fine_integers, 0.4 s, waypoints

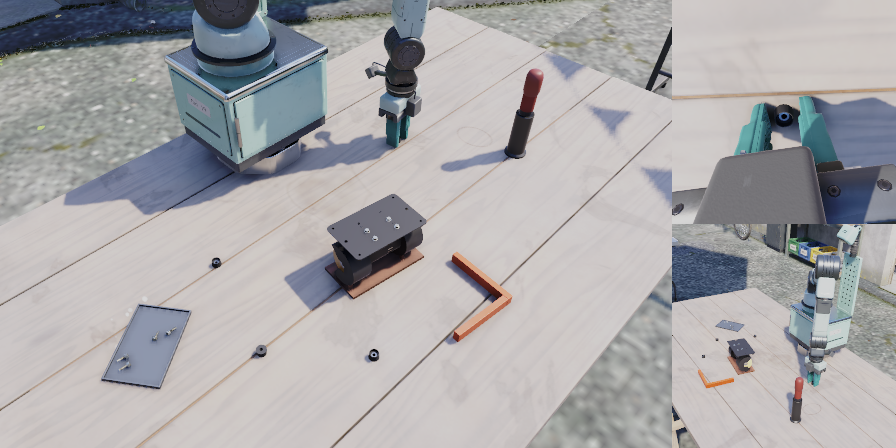R 204 240 13, 0 0 -100, 14 -99 0, 28. Camera 879 -612 814, -51 49 -71, 70 71 -1
20407,23963,1317,-31293,-2277,-80,2823

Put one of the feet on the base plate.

20406,23960,1334,-31295,-2274,-81,23
